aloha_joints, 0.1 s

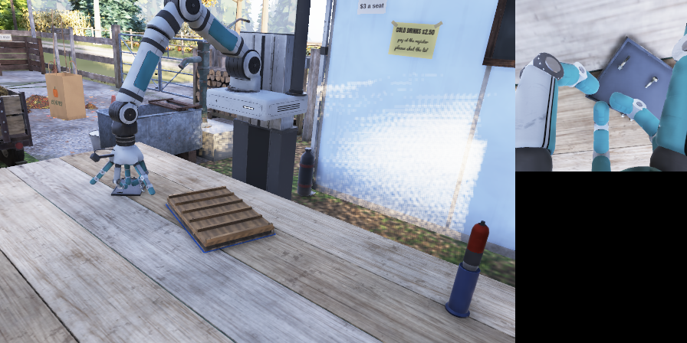R joints 0 51 98 0 30 155, 600 -4 793, 0 0 -100, -91 -41 0, 19, tips 0 -18 133, 111 -36 131, 10 14 133, -10 14 133, -112 -36 129. Torso joints 716. Base. Camera 1206 1059 1293, -72 -60 -34, -65 75 5
[0.008, 0.891, 1.717, -0.002, 0.530, 2.707, 0.12, 0.000, -0.018, 0.133, 0.111, -0.036, 0.131, 0.010, 0.014, 0.133, -0.010, 0.014, 0.133, -0.112, -0.036, 0.129, 0.716, 0.000, 0.000, 0.000]

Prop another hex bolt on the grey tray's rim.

[0.032, 0.921, 1.685, -0.003, 0.534, 2.688, 0.12, 0.000, -0.018, 0.133, 0.113, -0.037, 0.129, 0.011, 0.015, 0.133, -0.010, 0.015, 0.133, -0.112, -0.036, 0.130, 0.715, 0.000, 0.000, 0.000]
